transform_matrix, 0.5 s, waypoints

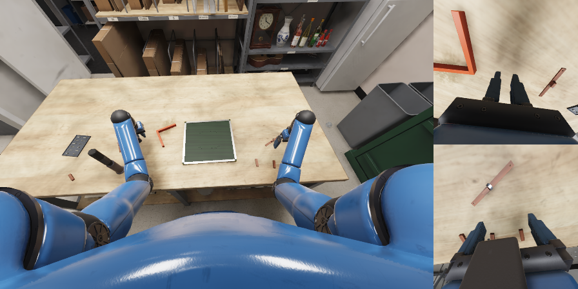R 496 -409 66, 0 0 -100, 0 -100 0, 94. L 608 417 62, 25 9 -96, -35 94 0, 24. Base. Camera 98 -4 767, 52 -3 -86, -6 -100 0
right matrix: 1.000 -0.001 -0.002 0.496 -0.001 -1.000 -0.001 -0.409 -0.002 0.001 -1.000 0.066; gripper: 0.094
left matrix: -0.902 -0.355 0.245 0.608 -0.342 0.935 0.094 0.417 -0.263 0.002 -0.965 0.062; gripper: 0.024
base: 0.000 0.000 0.000

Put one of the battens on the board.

right matrix: 1.000 -0.001 -0.002 0.496 -0.001 -1.000 -0.002 -0.409 -0.002 0.002 -1.000 0.065
left matrix: -0.929 -0.370 -0.005 0.628 -0.370 0.929 0.003 0.501 0.004 0.005 -1.000 0.046
